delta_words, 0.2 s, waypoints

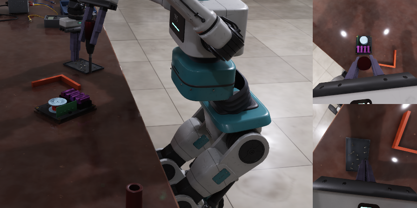R -305 715 1969, -6 100 -3, -72 -6 -70, 2. L -212 539 1670, -24 90 -36, -84 -1 54, 38. Base. Camera 758, 2 42 91, 100 -4 0

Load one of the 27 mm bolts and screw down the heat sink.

R right 16 up 14 near 41 tipnear 16 cw 9 tipright 2 close 2 L up 1 close 12
